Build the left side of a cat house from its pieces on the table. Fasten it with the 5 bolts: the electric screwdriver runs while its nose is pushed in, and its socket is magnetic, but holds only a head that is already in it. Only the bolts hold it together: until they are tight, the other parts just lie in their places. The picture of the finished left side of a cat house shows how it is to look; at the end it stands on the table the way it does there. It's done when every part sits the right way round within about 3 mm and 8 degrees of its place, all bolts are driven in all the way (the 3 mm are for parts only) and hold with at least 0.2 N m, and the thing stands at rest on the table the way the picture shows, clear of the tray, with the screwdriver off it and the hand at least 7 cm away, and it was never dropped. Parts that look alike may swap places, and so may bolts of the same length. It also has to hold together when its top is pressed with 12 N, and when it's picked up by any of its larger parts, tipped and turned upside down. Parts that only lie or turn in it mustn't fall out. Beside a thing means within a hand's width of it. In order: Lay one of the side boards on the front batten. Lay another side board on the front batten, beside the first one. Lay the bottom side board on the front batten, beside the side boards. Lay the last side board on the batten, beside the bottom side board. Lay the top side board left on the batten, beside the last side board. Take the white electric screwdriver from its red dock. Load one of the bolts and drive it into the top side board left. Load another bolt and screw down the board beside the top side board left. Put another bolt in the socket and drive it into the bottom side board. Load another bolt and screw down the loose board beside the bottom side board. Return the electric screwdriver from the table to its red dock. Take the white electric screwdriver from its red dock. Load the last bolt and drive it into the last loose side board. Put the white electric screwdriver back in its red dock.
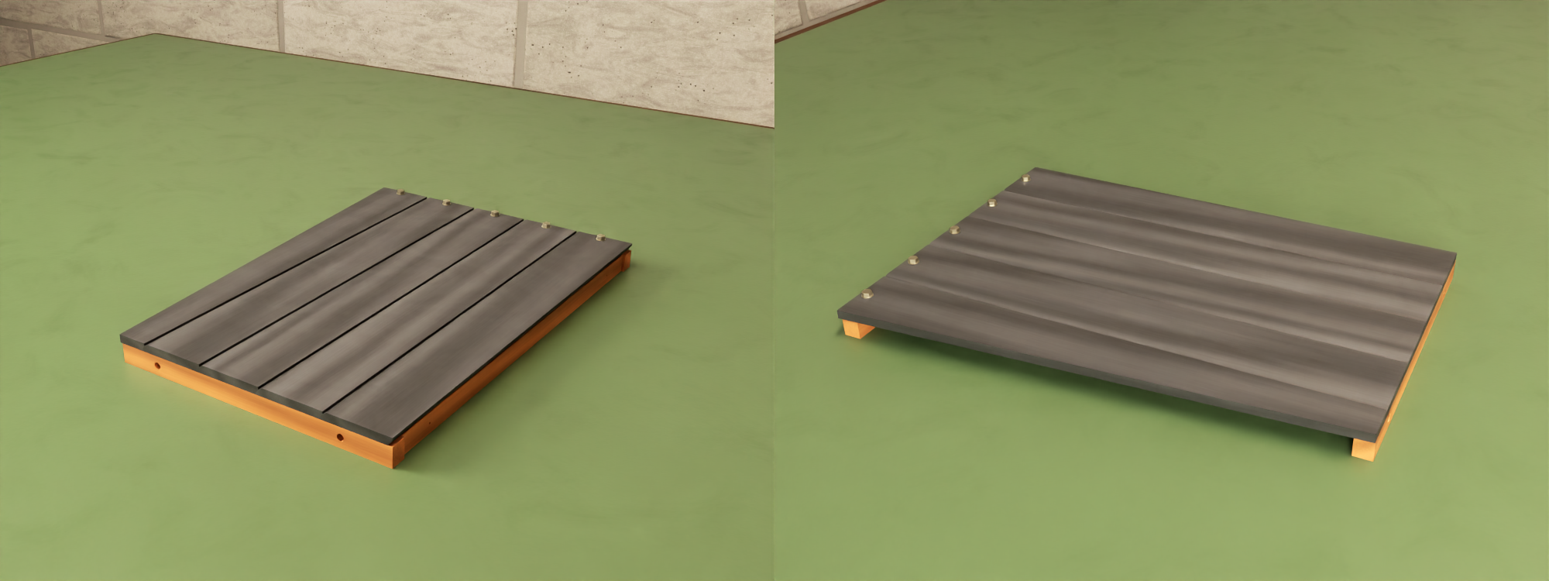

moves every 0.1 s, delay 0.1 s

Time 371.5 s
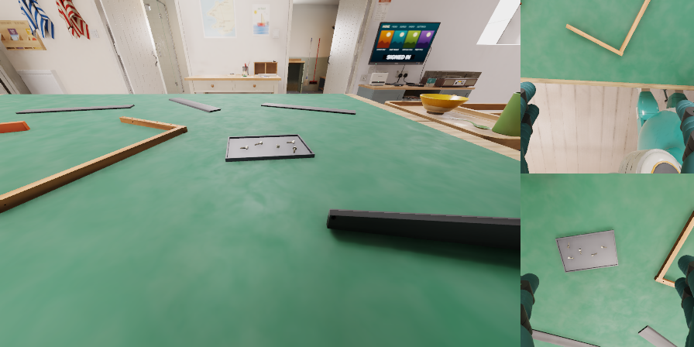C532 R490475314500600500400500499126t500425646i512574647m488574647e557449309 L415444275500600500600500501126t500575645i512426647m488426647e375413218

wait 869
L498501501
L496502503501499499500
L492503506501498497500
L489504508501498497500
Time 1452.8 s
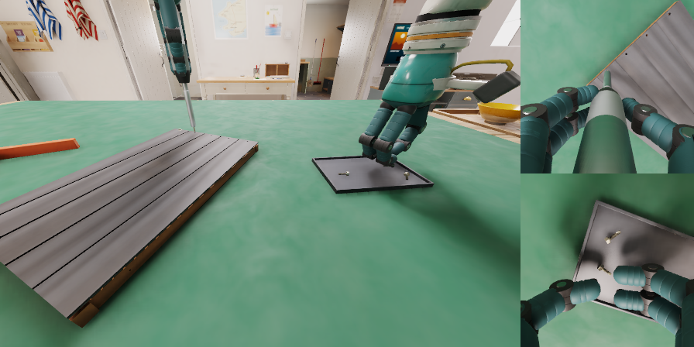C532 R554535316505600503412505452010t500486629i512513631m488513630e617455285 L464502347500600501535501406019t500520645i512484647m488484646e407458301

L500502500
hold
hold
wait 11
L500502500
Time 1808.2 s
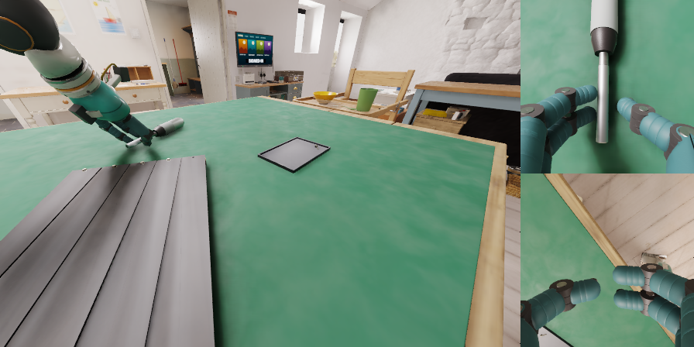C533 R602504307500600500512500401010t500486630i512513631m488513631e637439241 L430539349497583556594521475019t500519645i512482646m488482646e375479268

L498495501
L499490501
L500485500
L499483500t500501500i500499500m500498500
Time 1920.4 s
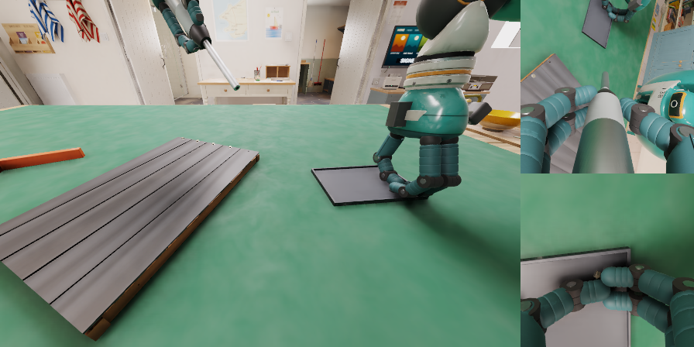C532 R555544305502598482509482402000t500494628i512503629m488503630e618474281 L476490336556564448524427436019t500518645i512483646m488482646e412468300

hold
Ri500498500
hold
hold
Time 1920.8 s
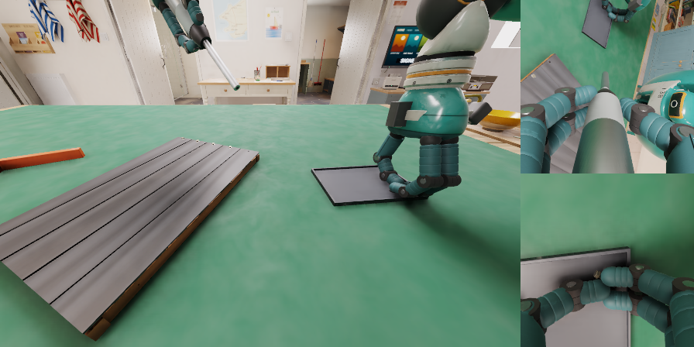C532 R555544305502598482509482402000t500493628i512503629m488503630e618474281 L476490336556564448524427436019t500518645i512483646m488482646e412468300

Rt500502499
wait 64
R500501499 L500500500
R501495499 L503503495504498499500
R501487499500501500500 L506508488509496498500
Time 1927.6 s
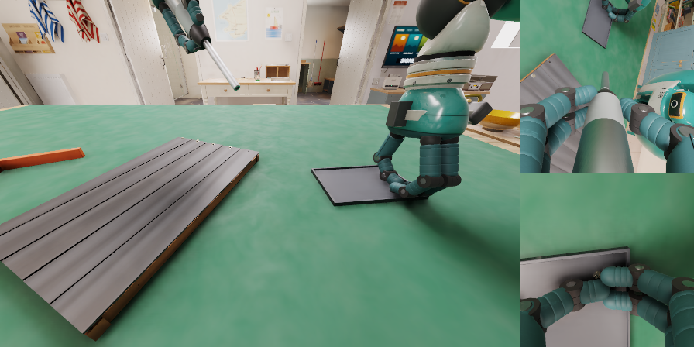C532 R555543305502598481509481402000t500493628i512503630m488503630e619473280 L477491336557565450524429434019t500518645i512483646m488482646e410469300

R498484500499507500500 L509513481514494496500
R496487501498513499500 L512517475518493495500
R494490503497521499500 L516522470522491494500
R492493504496528499500 L519524468524490493500
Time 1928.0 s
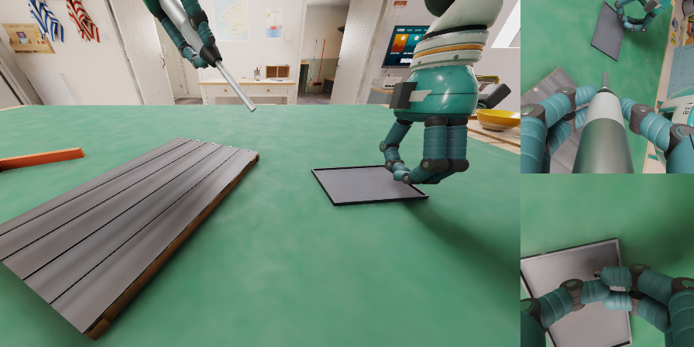C532 R554538306499598479490479403000t500493628i512503630m488503630e619471281 L482499326565571475528446420019t500518645i512483646m488482646e393475289

R491495504495532498500 L520524472519493494500
R491496503495533498500 L520522482512496496500
R491497503495533498500 L518519491506498497500
R491497504494534498500e500497500 L514513496
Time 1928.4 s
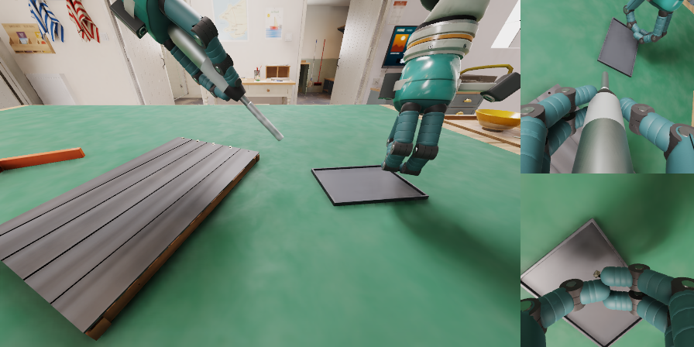C532 R550536307490596474445473421000t500494628i512503630m488503630e618472282 L491508318571570495531462413019t500518645i512483646m488482646e387481282

R491496504494534498500 L508507499
R491496504493533497500
R491498503491533497500 L500501500
R491497503491533497500
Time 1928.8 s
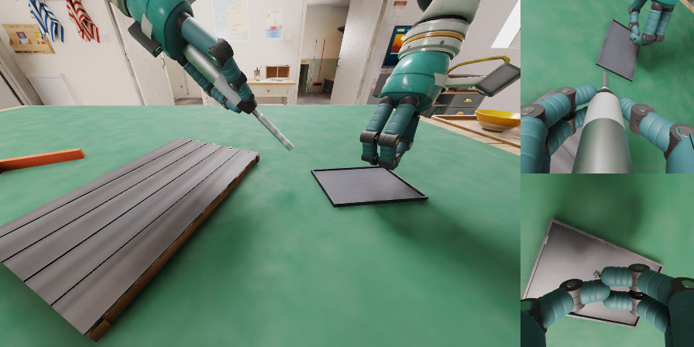C532 R545535309480594472413470461000t500494628i512503630m488503630e617472282 L493511318572570495531462413019t500518645i512483646m488482646e388483283

R491498503490532497500
R490499503489532497500
R490499504489532496500e499499502
R490499504488532496500
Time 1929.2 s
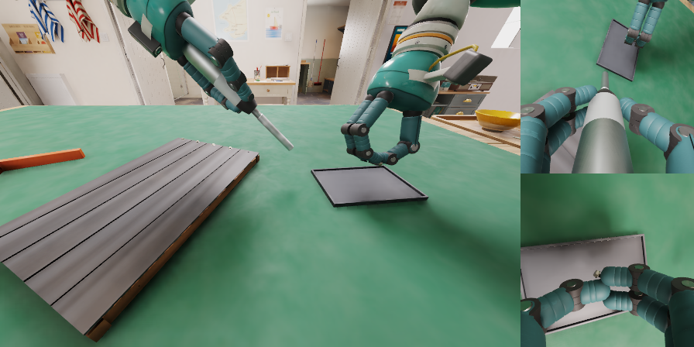C532 R541534310470590469405472511000t500494628i512503630m488503630e617473282 L493511318572570495531462413019t500518645i512483646m488482646e388483283

R491499504487531496500
R491500503487531496500
R491501503486530495500
R491502504484530495500
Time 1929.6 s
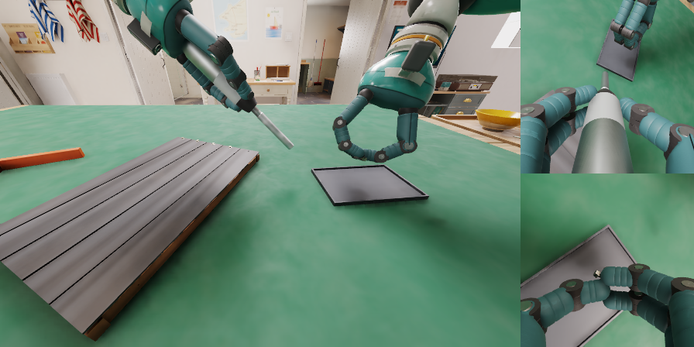C532 R537533311461586468419485557000t500494628i512503630m488503630e616473283 L493510318572570495531462413019t500518645i512483646m488482646e388482283

R491502504483530495500e497500503
R491501503483529495500
R491501503483529495500
R490502503483529495500
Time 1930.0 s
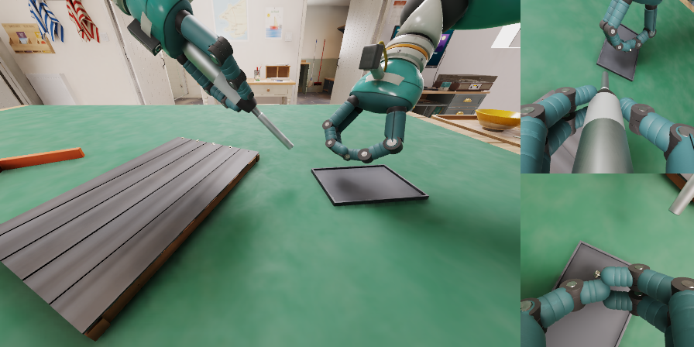C532 R532534313452581465452509587000t500494628i512503630m488503630e615474284 L493510318572570495531462413019t500518645i512483646m488482646e388482283

R490502503482528495500
R491502503480527494500
R491503504479526494500e495501504
R491504504479526494500
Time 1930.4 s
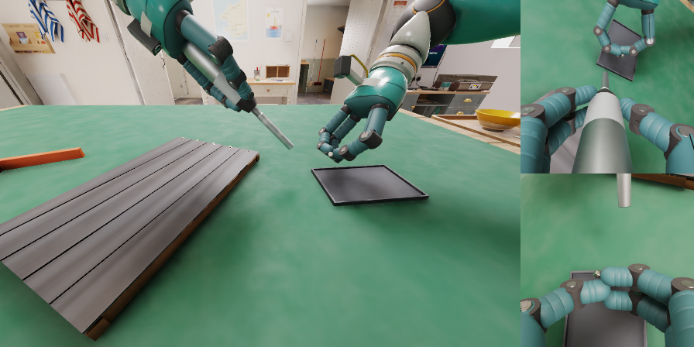C532 R528535314444575463492539592000t500494628i512503630m488503630e613475285 L493510318572570495531462413019t500518645i512483646m488482646e388482283

R491505504479526494500
R491505503479525494500
R492504503480523495500
R493503503483521496500
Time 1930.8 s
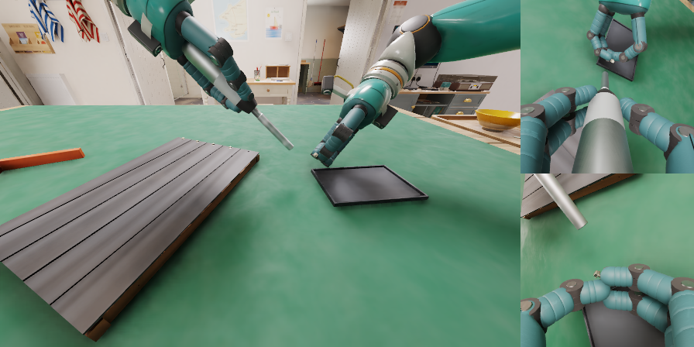C532 R524537316437568463528564571000t500494628i512503630m488503630e612477286 L493510318572570495531462413019t500518645i512483646m488482646e388482283

R492499502488515497500
R490494501493508498500
R492494501
hold
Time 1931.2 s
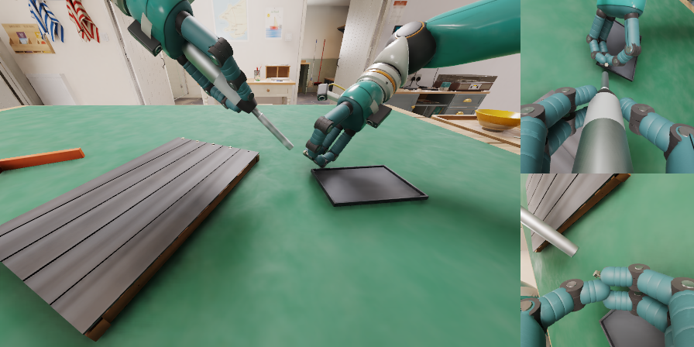C532 R520535317434566464539571558000t500494628i512503630m488503630e611477287 L493510318572570495531462413018t500518645i512483646m488482646e388482283

R500499500500500500500
hold
R500500500
hold
hold
hold
hold
hold
Rm500498499
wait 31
L500499500499499501500
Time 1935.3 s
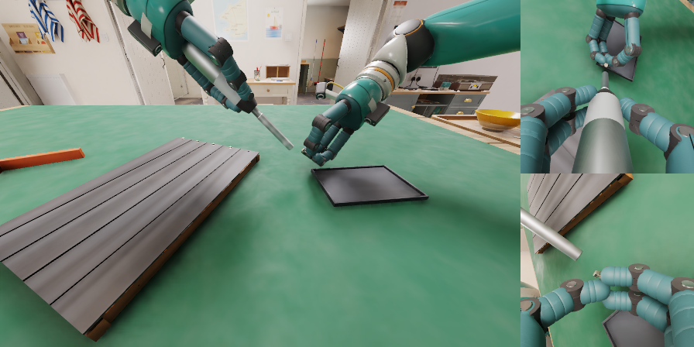C532 R520535317434566464539571558000t500494628i512503630m488503630e611477287 L493510318572570495531462413018t500518645i512483646m488482646e388482283

L502499500497496501500
L504499501495493500500
L506500500492491500500
L507500500490489501500
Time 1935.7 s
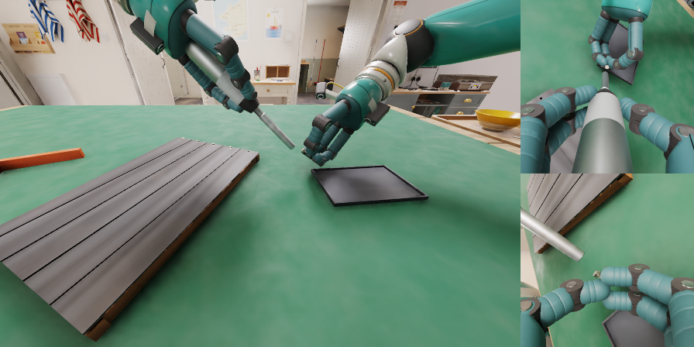C532 R520535317434566464540571558000t500494628i512503630m488503630e611477287 L494510318571570496539455419018t500518645i512483646m488482646e389482284

L507500500491490501500
L506500500493492501500
L505500500496494500500
R500499500 L504501500498497500500
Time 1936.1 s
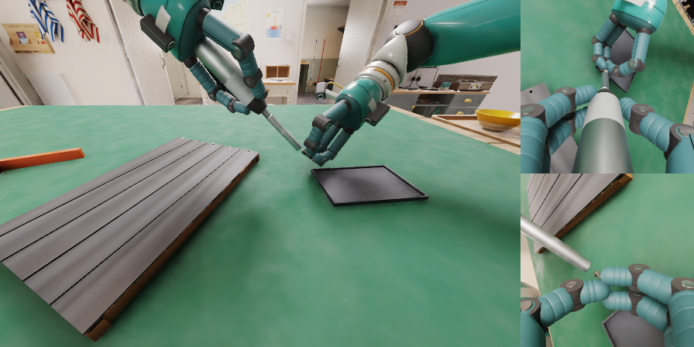C532 R520535317434566464540571558000t500494628i512503630m488503630e611477287 L497511318571570497549448430018t500518645i512483646m488482646e390482285

hold
hold
hold
hold
hold
hold
hold
hold
Li500524488
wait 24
L501499500
hold
